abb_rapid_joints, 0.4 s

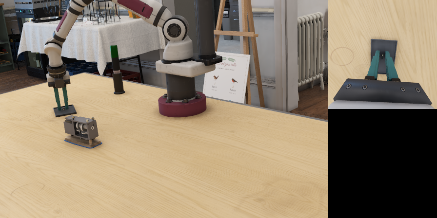R joints 51 51 91 -31 40 -109, 259 -394 18, -10 -19 -98, -90 44 0, 16. Camera 1064 1154 505, -62 -73 -30, -74 66 -9
MoveAbsJ [50.9,50.8,91.0,-30.7,40.2,-108.8], vmax, fine, tool0;
g_MoveTo 16.1;

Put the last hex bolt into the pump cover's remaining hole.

MoveAbsJ [51.0,51.0,90.9,-30.8,40.0,-108.8], vmax, fine, tool0;
g_MoveTo 0.1;
